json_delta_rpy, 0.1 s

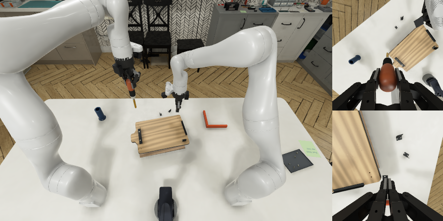R 505 -77 895, 0 0 -100, 100 -5 0, 1. L 461 162 1123, 1 0 -100, -54 -84 0, 34. Camera -84 -1 1581, 63 -1 -77, -1 -100 0

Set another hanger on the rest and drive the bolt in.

{"right": {"position": {"x": -12.4, "y": 2.7, "z": 1.7}, "rotation": {"roll": -0.1, "pitch": 0.1, "yaw": 4.9}, "grip": 0.00}, "left": {"grip": 0.00}}
